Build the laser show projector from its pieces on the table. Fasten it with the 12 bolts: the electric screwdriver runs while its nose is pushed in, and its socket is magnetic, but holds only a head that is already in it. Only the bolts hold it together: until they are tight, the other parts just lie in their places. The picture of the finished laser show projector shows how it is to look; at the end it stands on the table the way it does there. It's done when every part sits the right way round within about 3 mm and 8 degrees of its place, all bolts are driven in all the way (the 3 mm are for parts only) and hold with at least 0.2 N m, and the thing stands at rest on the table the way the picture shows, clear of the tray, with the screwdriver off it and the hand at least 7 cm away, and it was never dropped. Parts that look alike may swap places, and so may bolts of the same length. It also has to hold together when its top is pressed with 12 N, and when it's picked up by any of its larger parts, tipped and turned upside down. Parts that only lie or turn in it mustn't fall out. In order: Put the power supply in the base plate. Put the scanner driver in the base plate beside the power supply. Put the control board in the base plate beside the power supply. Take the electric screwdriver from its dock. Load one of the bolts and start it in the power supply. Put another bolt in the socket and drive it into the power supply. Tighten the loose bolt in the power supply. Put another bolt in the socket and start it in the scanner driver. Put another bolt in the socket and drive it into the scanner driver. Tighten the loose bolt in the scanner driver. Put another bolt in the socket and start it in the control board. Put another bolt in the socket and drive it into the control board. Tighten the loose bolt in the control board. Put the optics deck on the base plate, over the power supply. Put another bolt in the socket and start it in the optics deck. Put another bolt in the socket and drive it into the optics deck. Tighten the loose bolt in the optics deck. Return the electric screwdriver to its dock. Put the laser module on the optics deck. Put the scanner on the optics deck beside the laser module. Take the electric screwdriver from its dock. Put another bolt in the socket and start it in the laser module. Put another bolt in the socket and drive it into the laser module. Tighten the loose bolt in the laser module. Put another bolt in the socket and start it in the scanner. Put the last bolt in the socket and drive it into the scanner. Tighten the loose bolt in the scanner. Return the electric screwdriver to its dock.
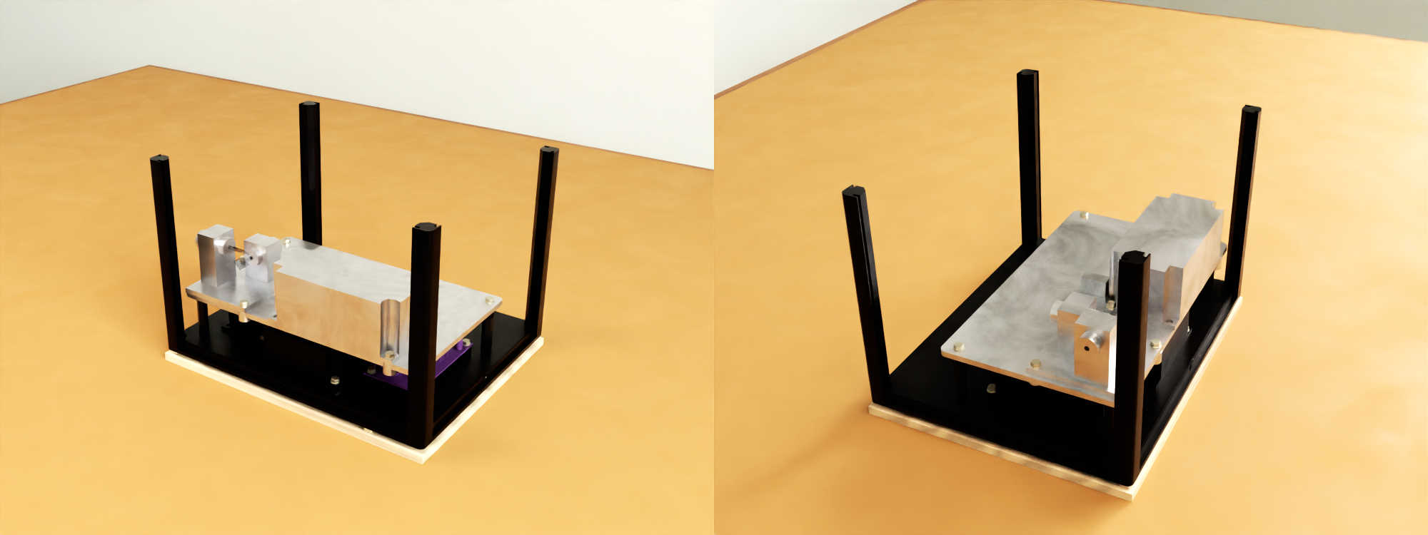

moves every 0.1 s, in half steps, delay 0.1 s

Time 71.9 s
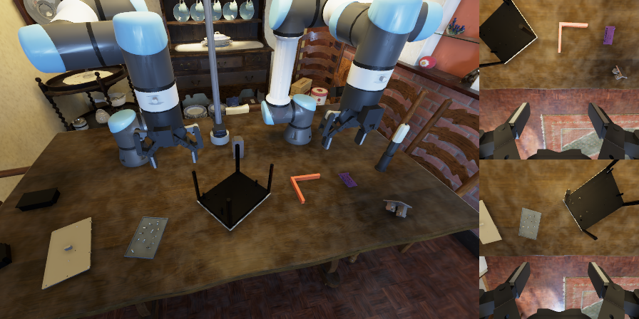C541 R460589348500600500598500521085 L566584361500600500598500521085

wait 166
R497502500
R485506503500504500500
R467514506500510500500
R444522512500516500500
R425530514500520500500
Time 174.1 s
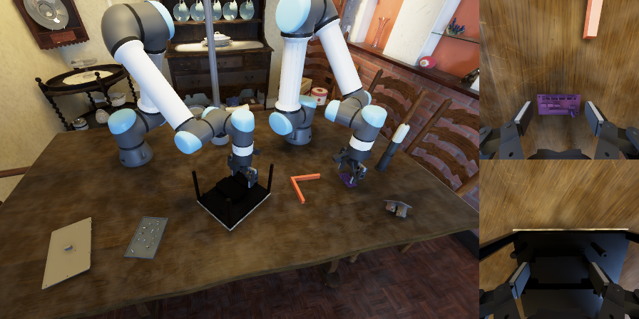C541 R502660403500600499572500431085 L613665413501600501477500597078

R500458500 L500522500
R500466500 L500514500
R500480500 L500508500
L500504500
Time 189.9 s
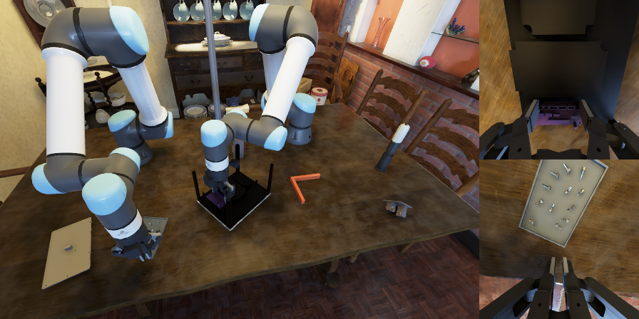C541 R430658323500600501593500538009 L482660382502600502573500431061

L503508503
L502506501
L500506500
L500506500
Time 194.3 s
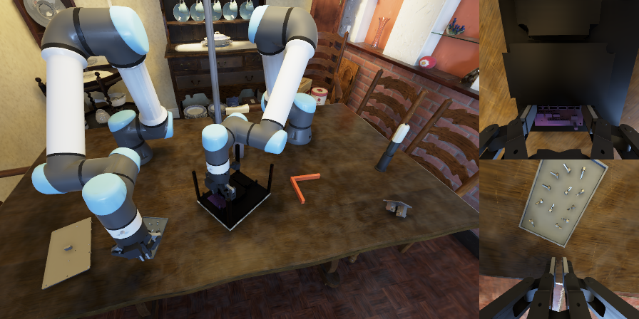C541 R430658323500600501593500538009 L482663382502600502573500431069

R504498508500486500500 L503470500
R506500515500476500500 L512452502
R507500521500468500500 L526436506500502500483
R507500523500464500500 L545430511
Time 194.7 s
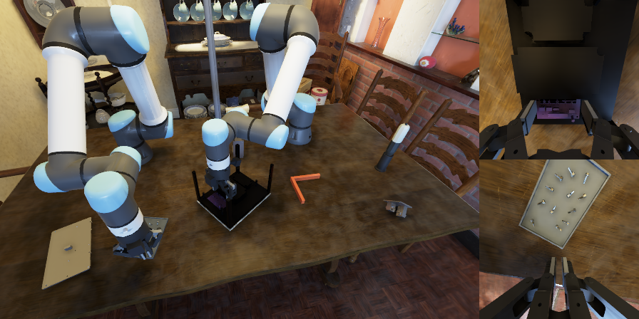C541 R431658325500600501586500550009 L484655383502600502572500431069

R507500523500464500500 L563434517501502498500
R508500525500464500500 L575436522501502498500
R510500526500464500500 L581436524500502500500
R508500525500462500500 L584438524500504500500
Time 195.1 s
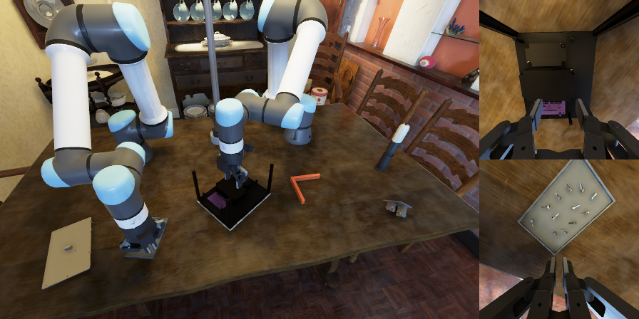C541 R433658330500600501570500572009 L498640387502600502571500430052

R507500526500462500500 L585440522
R507500526500464500500 L585438522501502498500
R507500526500464500500 L585440522501502498500
R507500526500464500500 L586444523501504498500
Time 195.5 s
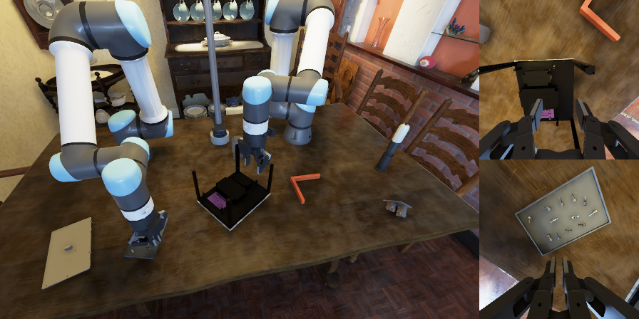C541 R434658336500600501547500588009 L516627391501600501570500428052

R508500525500464500500 L590454526
R508500522500466500500 L594466527501502498500
R508500519500470500500 L598476528501502498500
R504500514500478500500 L598484528501502498500
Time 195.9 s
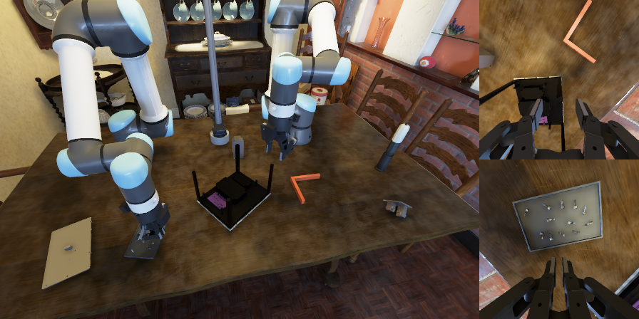C541 R436658341500600500522500598009 L536618397500600501568500427052

R502500510500486500500 L601486527501504498500
L601488527
L604486527501502496500
R500500500 L603488529501502496500
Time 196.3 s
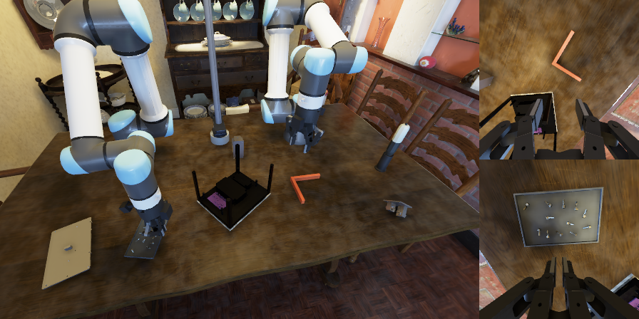C541 R437658343500600500513500599009 L557615403500600501567501425052

L603488529501502498500
L604488530501502498500
L603486529501504498500
L604484530
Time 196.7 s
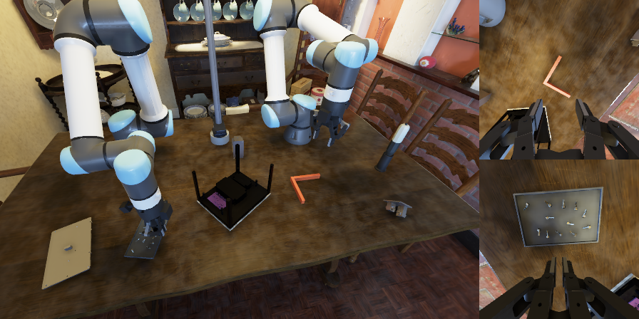C541 R437658343500600500513500599009 L579612409500600500565500424052

L603486531501502498500
L603486531501502498500
L604484530501504498500
L604486530
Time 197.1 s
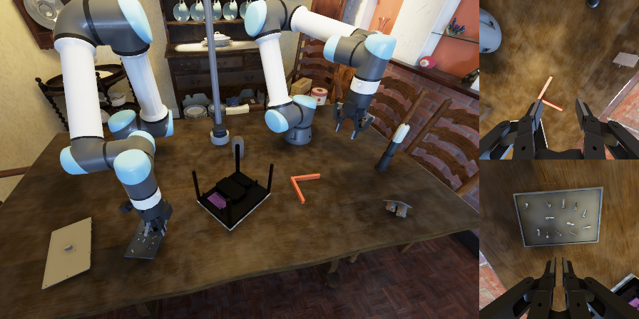C541 R437658343500600500513500599009 L601609416500600500563500423052

L603488529501502498500
L604488530501502498500
L606486531500502497500
L601488530501504498500
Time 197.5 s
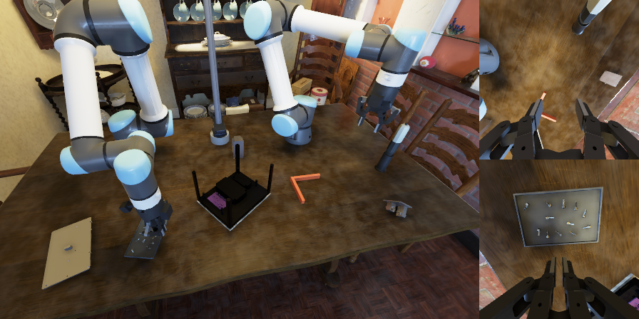C541 R437658343500600500513500599009 L623606422500600500562500421052

L601488527501504498500
L604488527
L603486529501502498500
L597488526
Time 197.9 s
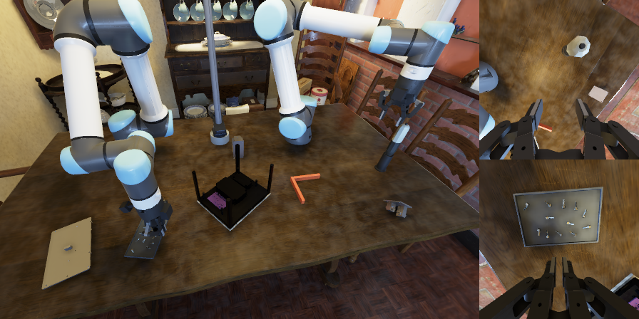C541 R437658343500600500513500599009 L645603428500600500560500420052

L582490522500502500500
L559492516
L537496512
L517498504
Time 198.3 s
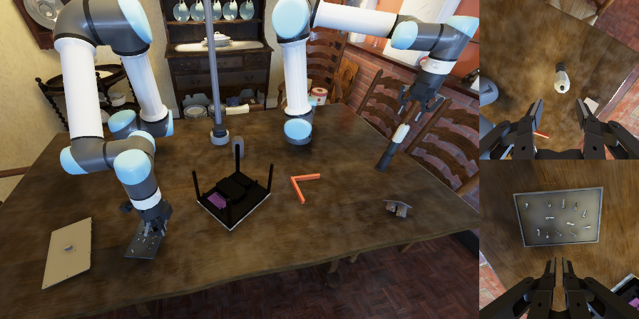C541 R437658343500600500513500599009 L661601432499600499559500419052

hold
hold
hold
hold
